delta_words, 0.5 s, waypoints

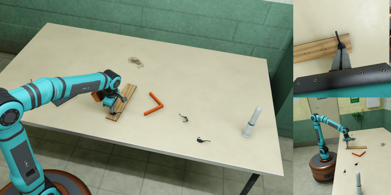R -128 1145 1041, 0 100 1, -34 1 -94, 4. Base. Camera 1199, 4 71 71, 100 -5 0

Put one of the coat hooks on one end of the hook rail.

R left 1 down 13 away 1 tipaway 0 open 1
